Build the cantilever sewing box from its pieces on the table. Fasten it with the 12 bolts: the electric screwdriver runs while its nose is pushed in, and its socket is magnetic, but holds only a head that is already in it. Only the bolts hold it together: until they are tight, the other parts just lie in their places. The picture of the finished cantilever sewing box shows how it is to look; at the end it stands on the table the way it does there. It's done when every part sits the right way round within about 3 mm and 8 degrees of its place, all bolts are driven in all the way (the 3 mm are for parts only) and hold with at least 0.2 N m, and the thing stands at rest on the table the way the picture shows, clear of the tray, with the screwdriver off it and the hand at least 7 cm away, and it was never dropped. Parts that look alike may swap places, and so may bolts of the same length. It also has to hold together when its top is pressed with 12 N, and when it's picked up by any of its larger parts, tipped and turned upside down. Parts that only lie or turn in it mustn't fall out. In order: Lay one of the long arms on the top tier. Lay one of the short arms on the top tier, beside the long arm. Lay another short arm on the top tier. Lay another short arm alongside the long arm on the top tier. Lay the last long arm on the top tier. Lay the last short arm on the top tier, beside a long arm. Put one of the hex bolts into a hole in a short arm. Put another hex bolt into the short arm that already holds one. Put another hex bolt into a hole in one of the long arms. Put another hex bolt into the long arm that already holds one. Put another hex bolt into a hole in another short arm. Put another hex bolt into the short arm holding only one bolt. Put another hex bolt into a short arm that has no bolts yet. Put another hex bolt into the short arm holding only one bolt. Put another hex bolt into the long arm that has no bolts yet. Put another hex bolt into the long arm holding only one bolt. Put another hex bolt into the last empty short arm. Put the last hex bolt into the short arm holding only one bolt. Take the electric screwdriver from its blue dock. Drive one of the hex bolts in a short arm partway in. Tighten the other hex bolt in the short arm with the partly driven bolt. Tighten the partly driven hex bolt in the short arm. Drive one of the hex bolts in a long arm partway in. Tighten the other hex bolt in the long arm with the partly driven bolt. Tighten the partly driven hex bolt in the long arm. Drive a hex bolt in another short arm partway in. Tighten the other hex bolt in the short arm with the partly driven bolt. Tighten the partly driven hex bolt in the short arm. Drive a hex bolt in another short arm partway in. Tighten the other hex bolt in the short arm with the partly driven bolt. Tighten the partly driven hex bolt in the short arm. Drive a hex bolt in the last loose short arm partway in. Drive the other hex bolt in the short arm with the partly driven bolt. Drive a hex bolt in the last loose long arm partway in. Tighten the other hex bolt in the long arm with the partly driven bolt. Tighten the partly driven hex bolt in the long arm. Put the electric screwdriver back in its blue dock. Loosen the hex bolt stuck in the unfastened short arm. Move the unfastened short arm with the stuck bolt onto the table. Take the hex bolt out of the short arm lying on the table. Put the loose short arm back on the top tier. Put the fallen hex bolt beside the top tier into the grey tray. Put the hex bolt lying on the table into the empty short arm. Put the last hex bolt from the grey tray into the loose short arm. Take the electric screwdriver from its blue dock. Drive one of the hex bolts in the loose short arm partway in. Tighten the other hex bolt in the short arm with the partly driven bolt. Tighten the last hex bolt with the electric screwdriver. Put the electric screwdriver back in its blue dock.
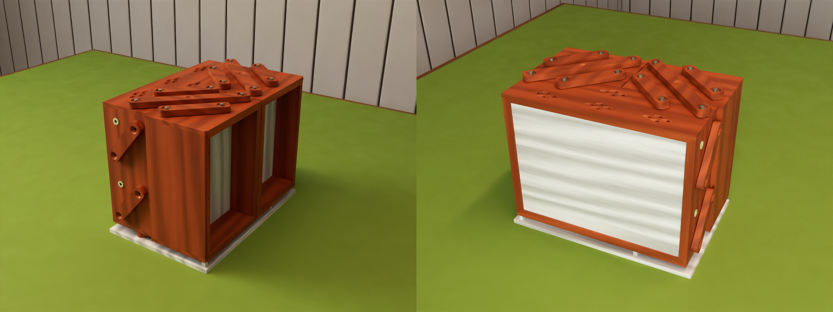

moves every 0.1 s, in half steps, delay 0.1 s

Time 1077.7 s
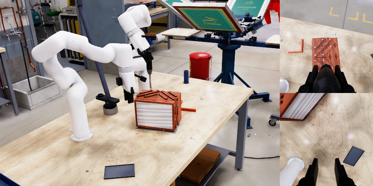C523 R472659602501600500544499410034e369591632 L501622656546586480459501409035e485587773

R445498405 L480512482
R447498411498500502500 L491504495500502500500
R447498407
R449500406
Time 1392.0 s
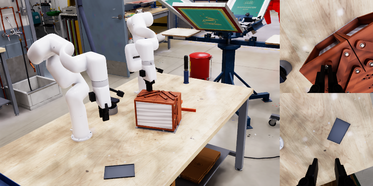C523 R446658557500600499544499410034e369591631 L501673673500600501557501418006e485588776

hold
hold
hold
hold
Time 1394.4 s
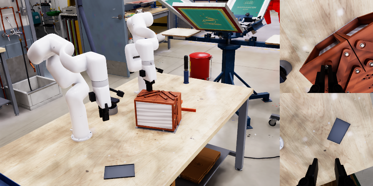C523 R446658557500600499544499410034e369591631 L501673673500600501557501418006e485588776

hold
hold
hold
hold
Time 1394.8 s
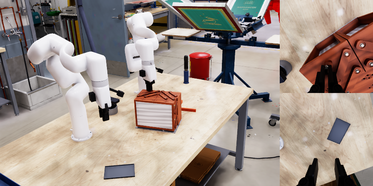C523 R446658557500600499544499410034e369591631 L501673673500600501557501418006e485588776

hold
hold
hold
hold
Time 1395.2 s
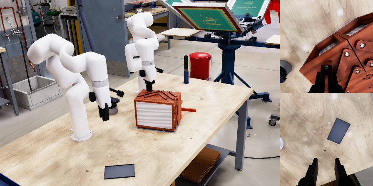C523 R446658557500600499544499410034e369591631 L501673673500600501557501418006e485588776

hold
hold
hold
hold
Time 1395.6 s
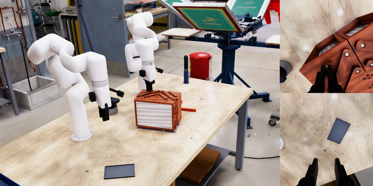C523 R446658557500600499544499410034e369591631 L501673673500600501557501418006e485588776

hold
hold
hold
hold
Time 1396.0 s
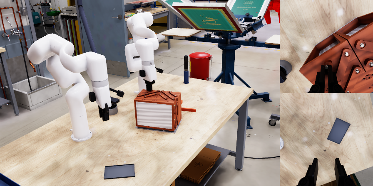C523 R446658557500600499544499410034e369591631 L501673673500600501557501418006e485588776

hold
hold
hold
hold
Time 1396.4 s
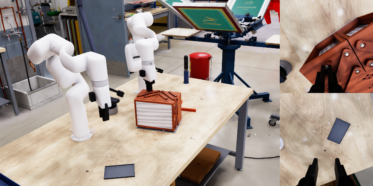C523 R446658557500600499544499410034e369591631 L501673673500600501557501418006e485588776

hold
hold
hold
hold
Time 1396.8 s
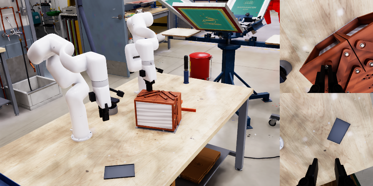C523 R446658557500600499544499410034e369591631 L501673673500600501557501418006e485588776

hold
L500496500500500500515
L500496500500500500507
hold
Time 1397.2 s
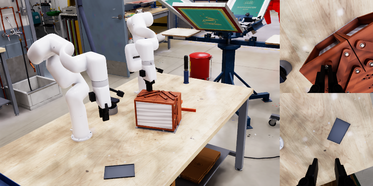C523 R446658557500600499544499410034e369591631 L501673673500600501557501418006e485588776

hold
hold
hold
hold
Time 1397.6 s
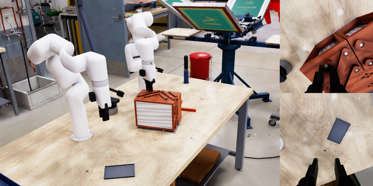C523 R446658557500600499544499410034e369591631 L501672673500600500557501418013e485588776

hold
hold
hold
hold
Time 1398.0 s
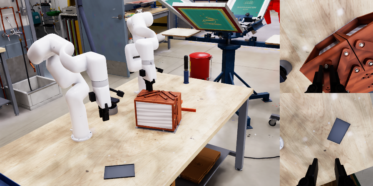C523 R446658557500600499544499410034e369591631 L501673673500600501557501418013e485588776

hold
hold
hold
hold
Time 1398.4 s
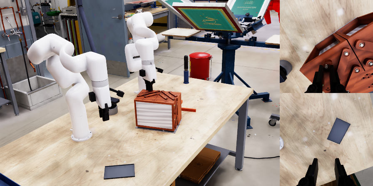C523 R446658557500600499544499410034e369591631 L501673673500600501557501418013e485588776

hold
hold
L500500502
L504500504
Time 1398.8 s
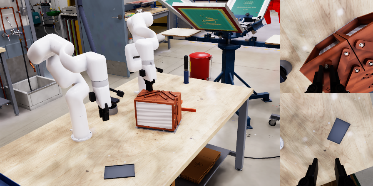C523 R446658557500600499544499410034e369591631 L501673673500600501557501418013e485588776

L507498505
L509500505
L509500507
L509502507500504500500
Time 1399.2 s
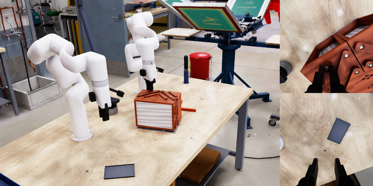C523 R446658557500600499544499410034e369591631 L502672674500600501557501418013e485588777

L506500503500510500500
L502500502502520500500
L500500500500530500500
L500500500500536500500
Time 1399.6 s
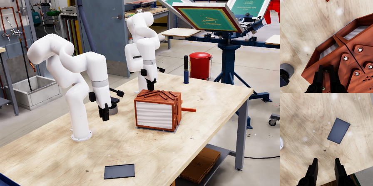C523 R446658557500600499544499410034e369591631 L503673675500600501551501414013e485588778

L500500500500538500500
L500500500500540500500
L500500500500540500500
L502500500500540500500
